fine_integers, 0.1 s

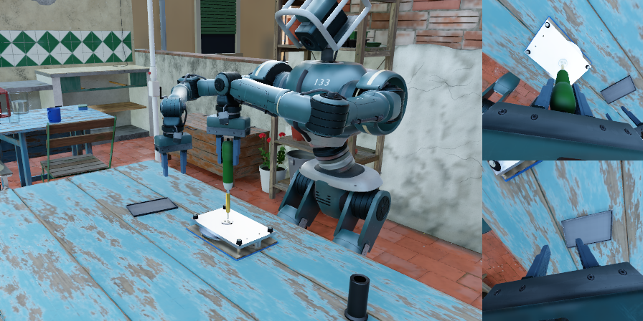R 419 -282 122, 0 0 -100, 98 -17 0, 50. L 404 -22 220, 2 1 -100, 49 -87 0, 34. Base. Camera 1112 856 567, -62 -72 -30, -76 65 1
41932,-28189,12219,24032,20180,0,4978,40375,-2245,21985,-30313,-8011,-307,3403,0,0,0

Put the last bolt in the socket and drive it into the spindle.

41923,-28197,12252,24030,20180,3,4978,40085,-2481,21668,-30314,-8003,-313,0,1,-4,0
